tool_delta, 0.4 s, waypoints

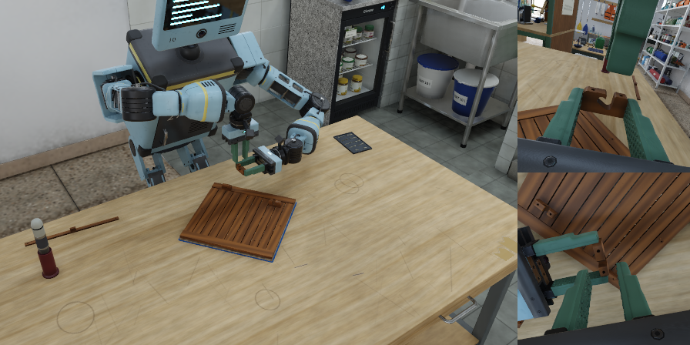R -38 926 1421, 0 100 0, -82 0 -57, 28. L -27 977 1426, -82 0 -57, -57 0 82, 43. Base. Camera 1143, 1 57 82, 100 -3 0

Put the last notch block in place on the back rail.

R498500499500500500500 L501502500500500500490 B497500500
